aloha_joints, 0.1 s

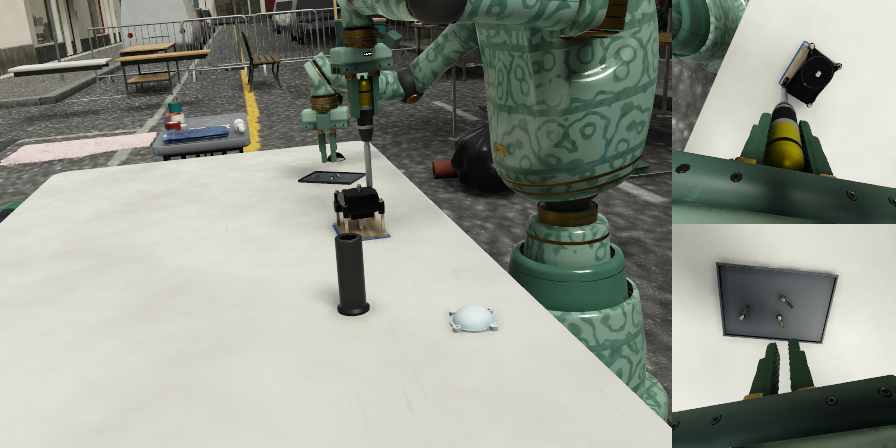R joints 44 42 -33 102 105 -136 12, 483 -297 65, 0 1 -100, -96 28 0, 12. L joints 107 24 -90 105 132 -110 47, 449 57 227, 0 -1 -100, 94 34 0, 31. Torso joints 274. Base. Camera 680 1366 428, -11 -95 -31, -99 14 -8
[1.873, 0.411, -1.579, 1.839, 2.308, -1.913, 0.828, 0.28, 0.770, 0.729, -0.576, 1.787, 1.839, -2.382, 0.210, 0.11, 0.274, 0.000, 0.000, 0.000]

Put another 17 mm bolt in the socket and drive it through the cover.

[1.862, 0.415, -1.576, 1.842, 2.293, -1.905, 0.823, 0.19, 0.772, 0.728, -0.576, 1.785, 1.840, -2.382, 0.210, 0.11, 0.274, 0.000, 0.000, 0.000]
